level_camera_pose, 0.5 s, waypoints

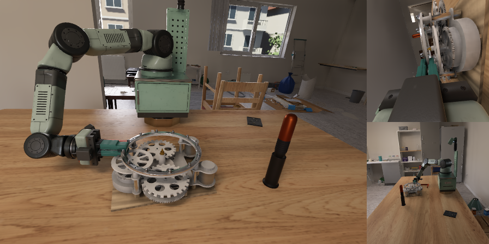R -156 298 468, 100 0 2, 0 100 0, 9. Camera 1158, 2 40 92, 100 -6 0
R461574367600500502500600500009

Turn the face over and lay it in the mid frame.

R461574367600500502500600500024
